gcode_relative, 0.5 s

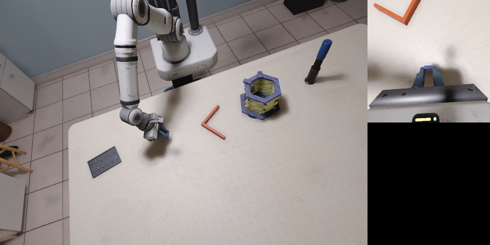R 537 -162 48, 2 38 -92, 94 -31 -11, 20. Base. Camera 1062 -42 937, -53 -2 -85, 23 96 -17

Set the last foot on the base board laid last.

G91 G1 X4.1 Y6.9 Z-4.2 A-27.8 B13.7 C-16.3 S11.8
